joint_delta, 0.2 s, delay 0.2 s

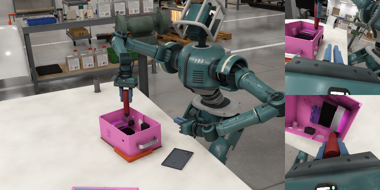R joints 118 34 -109 103 -71 81 33, 451 -129 192, 5 1 -100, 50 -87 2, 34. L joints 72 72 -99 112 -5 53 -114, 354 136 136, -9 -99 -9, -100 9 -1, 9. Torso joints 294. Base. Camera 1348 1114 833, -58 -72 -38, -76 64 -5

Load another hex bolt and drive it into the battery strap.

R501500501502503502502466 L500500500500500500500501 B500500500
